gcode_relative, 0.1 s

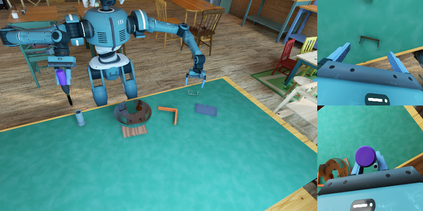R 462 -332 341, 54 -20 -82, -35 -94 0, 35. L 407 509 82, 0 0 -100, -54 -84 0, 110. Base. Camera 1318 -270 876, -66 36 -66, 43 90 6

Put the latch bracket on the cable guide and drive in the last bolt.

T1 G91 G1 X0.0 Y0.0 Z0.0 A0.0 B0.0 C0.0 S0.7
T2 G91 G1 X0.0 Y0.0 Z-0.5
